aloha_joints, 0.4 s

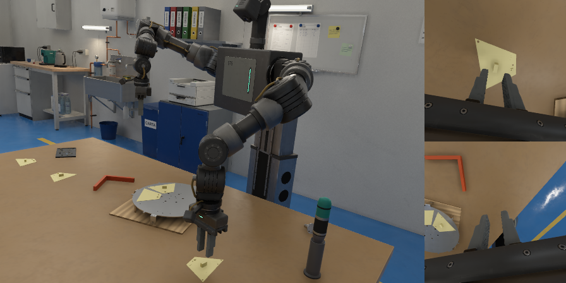R joints 119 43 -121 125 -70 11 11, 439 -300 1047, 0 -1 -100, -39 -92 1, 22. L joints 86 46 -125 75 -53 6 -47, 537 462 815, 0 0 -100, 19 -98 0, 26. Torso joints 789. Base. Camera 998 1158 1353, -53 -81 -26, -84 53 7
[1.499, 0.799, -2.178, 1.303, -0.923, 0.113, -0.825, 0.23, 2.077, 0.755, -2.105, 2.183, -1.228, 0.197, 0.186, 0.20, 0.789, 0.000, 0.000, 0.000]

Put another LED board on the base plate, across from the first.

[1.464, 0.785, -2.176, 1.273, -0.893, 0.106, -0.833, 0.23, 2.077, 0.756, -2.105, 2.181, -1.228, 0.196, 0.182, 0.20, 0.789, 0.000, 0.000, 0.000]
